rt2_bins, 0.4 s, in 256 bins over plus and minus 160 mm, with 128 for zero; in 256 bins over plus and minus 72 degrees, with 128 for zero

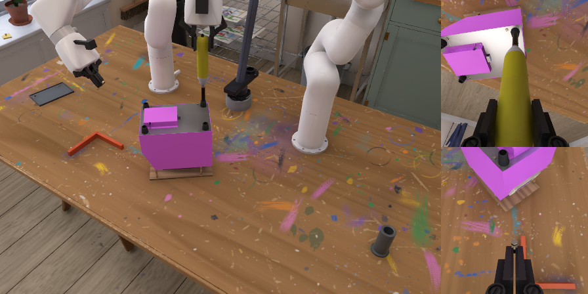R 424 -280 239, 0 71 -71, 100 0 0, 2. L 292 43 403, 25 12 -96, -50 87 -2, 33. Camera 1132 648 928, -63 -41 -66, -55 84 1

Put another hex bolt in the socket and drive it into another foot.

0 128 128 128 128 128 128 255 130 126 126 128 128 128 255
